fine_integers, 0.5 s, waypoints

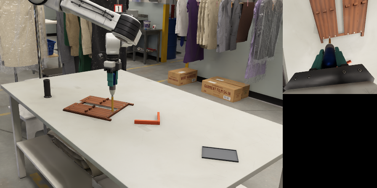R 683 20 190, 0 -1 -100, 90 43 -1, 34. Base. Camera -189 -1248 644, 61 72 -32, 77 -64 3
68317,1962,18996,-16762,-26558,103,3419,0,0,0

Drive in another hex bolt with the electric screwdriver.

67961,2814,18664,-16761,-26559,101,22,2,-4,-2
